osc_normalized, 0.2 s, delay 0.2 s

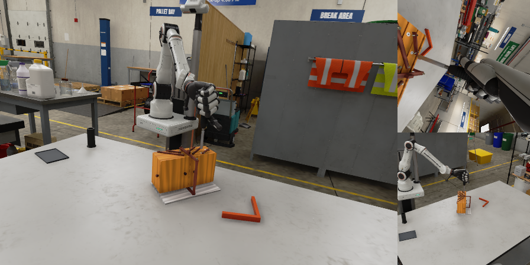R 502 590 315, 89 32 -32, -33 94 2, 0, tips 92 136 113, 31 50 90, 8 51 79, -17 52 71, -42 62 70. Base. Camera 1173 1024 503, -81 -51 -30, -56 82 10

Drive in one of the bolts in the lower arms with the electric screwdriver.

[0.031, -0.022, 0.025, -0.001, 0.001, 0.155, 0.99, 0.000, 0.000, 0.000, 0.000, 0.000, 0.000, 0.000, 0.000, 0.000, 0.000, 0.000, 0.000, 0.000, 0.000, 0.000, 0.000, 0.000, 0.000]
